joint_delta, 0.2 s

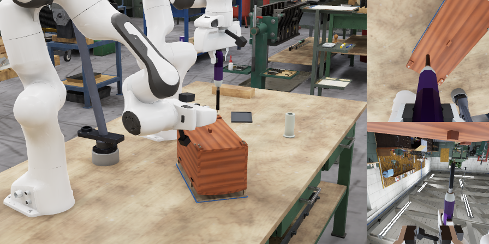R joints 27 -10 -5 158 120 67 27, 425 -65 285, 25 96 -7, -97 25 -1, 25. L joints 32 -24 3 133 2 71 -160, 403 109 404, 0 -1 -100, -26 -97 1, 28. Camera 1131 -1455 757, -46 83 -32, 88 48 -1

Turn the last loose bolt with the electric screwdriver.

R500500500500500499500500 L490442479559490504476472
